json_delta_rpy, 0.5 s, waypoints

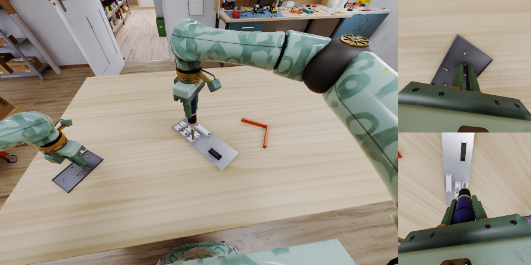R 544 -27 188, 1 0 -100, -83 56 -1, 33. L 484 408 24, -1 0 -100, -24 -97 0, 9. Base. Camera 179 -9 520, 62 -8 -78, -12 -99 0

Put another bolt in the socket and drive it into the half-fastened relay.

{"right": {"position": {"x": -0.6, "y": -0.1, "z": -3.8}, "grip": 0.21}, "left": {"position": {"x": -0.5, "y": 0.5, "z": -9.0}, "rotation": {"roll": -0.1, "pitch": -0.5, "yaw": 0.7}}, "base": {"forward": 0.0, "left": 0.2, "turn_left": 0.0}}
